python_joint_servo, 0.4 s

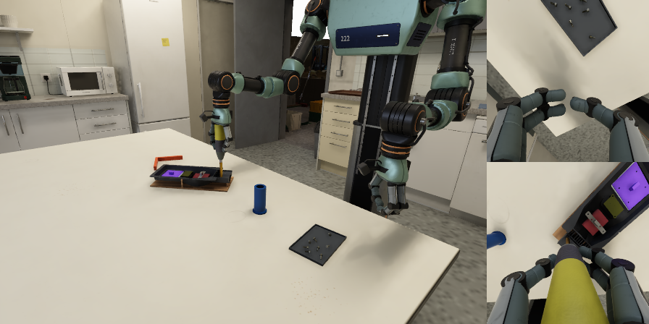R joints 27 3 72 0 -98 89, 564 -264 928, 1 -3 -100, 0 -100 3, 28, tips 0 -22 145, 12 23 146, -12 21 146. L joints 7 8 89 8 -96 56, 456 290 872, 0 -2 -100, -56 -83 1, 5, tips 0 12 130, 12 -11 130, -12 -10 131. Torso joints 868. Base. Camera 1102 527 1221, -59 -73 -35, -78 63 0
right.servo_j([0.471, 0.044, 1.251, 0.008, -1.708, 1.556])
right.gripper.move(0.028)
right.move_thumb(0.000, -0.022, 0.145)
right.move_index(0.012, 0.023, 0.146)
right.move_middle(-0.012, 0.021, 0.146)
left.servo_j([0.116, 0.147, 1.554, 0.147, -1.667, 0.970])
left.gripper.move(0.005)
left.move_thumb(0.000, 0.012, 0.130)
left.move_index(0.012, -0.011, 0.130)
left.move_middle(-0.012, -0.010, 0.131)
torso.move(0.868)
base.move(0.000, 0.000, 0.000)

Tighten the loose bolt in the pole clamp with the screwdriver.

right.servo_j([0.472, 0.044, 1.234, 0.007, -1.694, 1.556])
right.gripper.move(0.013)
right.move_thumb(0.000, 0.002, 0.135)
right.move_index(0.012, 0.002, 0.139)
right.move_middle(-0.012, 0.003, 0.140)
left.servo_j([0.117, 0.146, 1.553, 0.146, -1.669, 0.970])
left.move_index(0.012, -0.012, 0.131)
left.move_middle(-0.012, -0.011, 0.130)
